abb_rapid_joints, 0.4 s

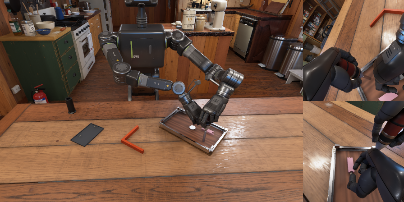R joints 77 -17 -94 59 49 -45 76, 478 305 58, -15 39 -91, 93 36 0, 4, tips 17 33 106, 18 61 108, 6 43 74, -10 40 66, -21 39 59. L joints 57 41 -29 78 75 -83 -36, 579 290 135, 1 0 -100, -61 79 -1, 33, tips 16 -22 124, 25 -70 126, 6 -72 125, -11 -43 56, -22 -42 51. Torso joints 251. Base. Camera 1194 1 658, -84 5 -54, 5 100 0
T_ROB_R: MoveAbsJ [76.9,-16.5,-93.5,58.8,49.2,-45.4,76.0], vmax, fine, tool0;
T_ROB_R: g_MoveTo 4.3;
T_ROB_R: Set_thumb [17.1,32.7,106.3];
T_ROB_R: Set_index [18.0,60.8,108.0];
T_ROB_R: Set_middle [6.4,43.4,74.3];
T_ROB_R: Set_ring [-9.8,39.9,65.8];
T_ROB_R: Set_little [-21.5,38.9,59.3];
T_ROB_L: MoveAbsJ [56.5,40.7,-28.6,77.5,74.5,-82.7,-35.9], vmax, fine, tool0;
T_ROB_L: g_MoveTo 33.5;
T_ROB_L: Set_thumb [15.7,-22.4,124.2];
T_ROB_L: Set_index [24.8,-70.0,125.6];
T_ROB_L: Set_middle [5.9,-71.8,125.1];
T_ROB_L: Set_ring [-10.5,-43.1,55.9];
T_ROB_L: Set_little [-21.6,-41.8,51.2];
Set_torso [250.9];
Set_base [0.0,0.0,0.0];

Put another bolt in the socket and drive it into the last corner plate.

T_ROB_R: MoveAbsJ [76.9,-16.5,-93.5,58.7,49.2,-45.4,76.0], vmax, fine, tool0;
T_ROB_R: Set_thumb [17.1,32.6,106.3];
T_ROB_R: Set_index [17.4,60.6,108.2];
T_ROB_R: Set_middle [6.3,43.3,73.9];
T_ROB_R: Set_little [-21.4,38.8,59.3];
T_ROB_L: MoveAbsJ [57.4,39.9,-29.1,75.4,74.2,-83.0,-36.8], vmax, fine, tool0;
T_ROB_L: g_MoveTo 17.9;
T_ROB_L: Set_thumb [15.6,-28.6,123.2];
T_ROB_L: Set_index [23.7,-66.4,125.1];
T_ROB_L: Set_middle [5.9,-69.6,124.6];
T_ROB_L: Set_ring [-9.5,-40.1,65.9];
T_ROB_L: Set_little [-20.6,-38.8,59.2];
Set_base [-0.1,0.0,0.0];
